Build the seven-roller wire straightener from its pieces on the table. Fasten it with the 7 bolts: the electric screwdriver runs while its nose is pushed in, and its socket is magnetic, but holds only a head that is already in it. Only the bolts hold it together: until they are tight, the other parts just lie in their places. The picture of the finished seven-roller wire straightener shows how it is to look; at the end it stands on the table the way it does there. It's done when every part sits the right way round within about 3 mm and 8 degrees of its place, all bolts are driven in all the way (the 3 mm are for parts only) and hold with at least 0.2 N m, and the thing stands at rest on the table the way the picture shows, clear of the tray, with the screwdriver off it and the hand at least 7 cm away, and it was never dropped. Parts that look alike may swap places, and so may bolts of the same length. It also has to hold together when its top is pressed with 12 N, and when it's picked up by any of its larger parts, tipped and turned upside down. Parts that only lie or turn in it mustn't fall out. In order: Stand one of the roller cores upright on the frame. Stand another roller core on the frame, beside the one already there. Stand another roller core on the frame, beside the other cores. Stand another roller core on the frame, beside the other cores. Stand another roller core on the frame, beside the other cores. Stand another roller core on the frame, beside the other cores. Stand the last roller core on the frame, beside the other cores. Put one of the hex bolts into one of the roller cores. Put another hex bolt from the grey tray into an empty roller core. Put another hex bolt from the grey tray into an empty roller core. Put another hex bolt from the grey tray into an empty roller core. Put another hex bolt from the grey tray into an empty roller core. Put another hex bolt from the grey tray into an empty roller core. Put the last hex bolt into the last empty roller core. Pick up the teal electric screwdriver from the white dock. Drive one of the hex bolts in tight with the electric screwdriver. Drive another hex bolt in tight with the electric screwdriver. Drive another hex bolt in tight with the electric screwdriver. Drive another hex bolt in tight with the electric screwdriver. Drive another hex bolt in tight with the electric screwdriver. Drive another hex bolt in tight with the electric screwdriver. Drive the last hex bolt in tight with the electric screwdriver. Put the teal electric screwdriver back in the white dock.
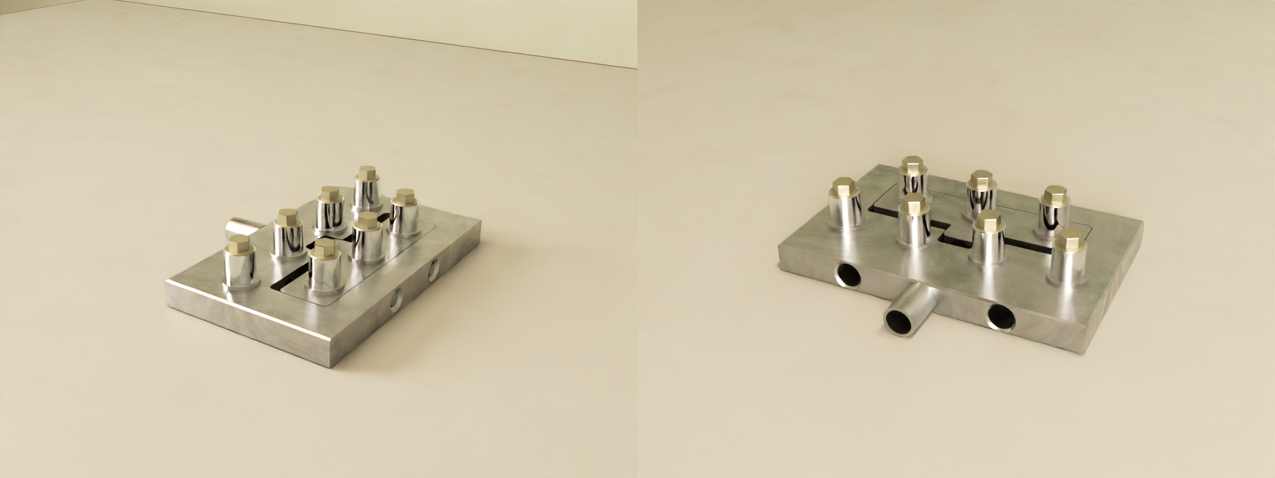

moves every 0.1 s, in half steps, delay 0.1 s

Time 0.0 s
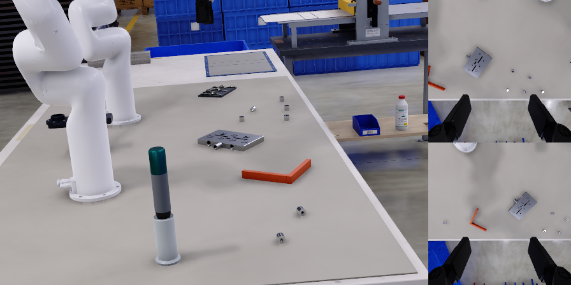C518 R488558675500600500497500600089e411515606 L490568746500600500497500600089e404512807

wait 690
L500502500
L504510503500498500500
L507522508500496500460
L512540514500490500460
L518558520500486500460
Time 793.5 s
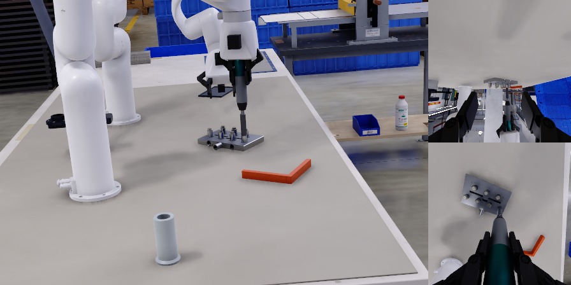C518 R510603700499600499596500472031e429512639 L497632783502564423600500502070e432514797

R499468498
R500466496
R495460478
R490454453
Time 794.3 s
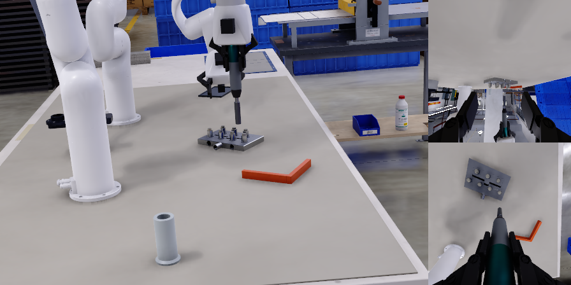C518 R506590685500600499596500472031e415511634 L497632784502564423600500502070e432514797

R472488395
R474486394
R475486395
R475488395
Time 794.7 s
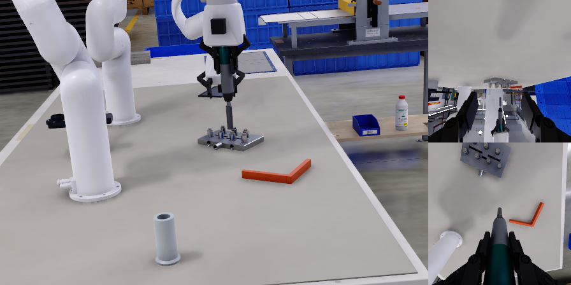C518 R500587663500600499596500472031e400512630 L497632783502564423600500502070e432514797

R473490392
R475488395
R474488394
R475488395
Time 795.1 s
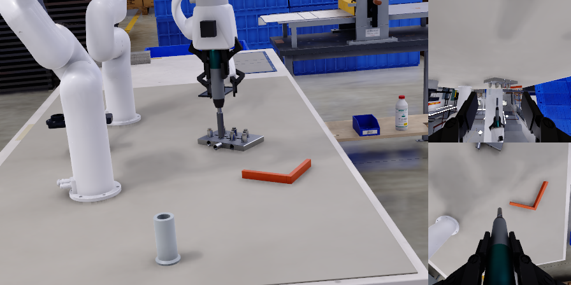C518 R494585641499600499596500473031e389516627 L497632783502564423600500502070e432514797

R472490395
R473488392
R475488395
R475488395
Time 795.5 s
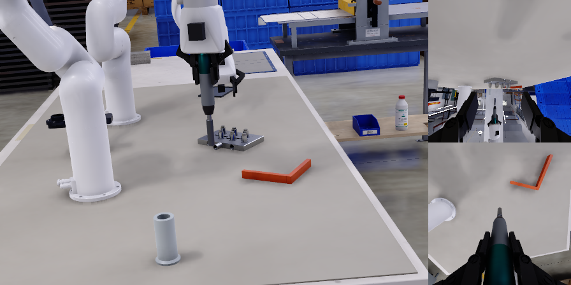C518 R488583616499600499596500473031e382519627 L497632784502564423600500502070e432514797

R476486393
R474488394
R475488395
R474488394
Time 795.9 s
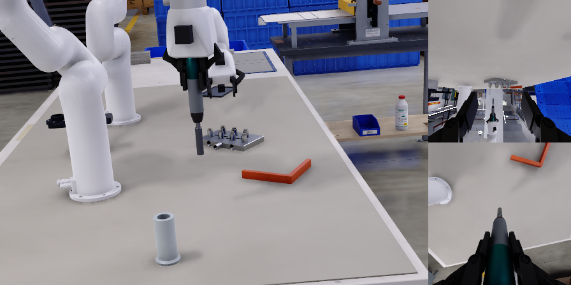C518 R482581593499600499596500473031e381519627 L497632783502564423600500502070e432514797

R475486395
R475488395
R475488395
R475490395
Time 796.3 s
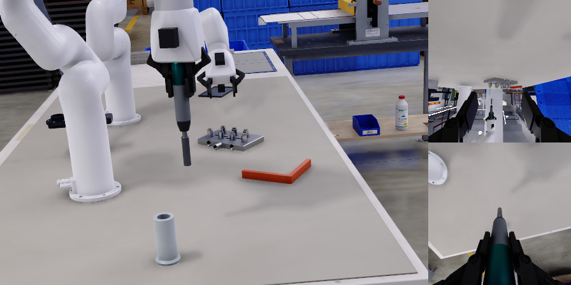C518 R476579571499600499596500472031e386517626 L497632783502564423600500502070e432514797

R474492394
R476496393
R475504395
R476516402
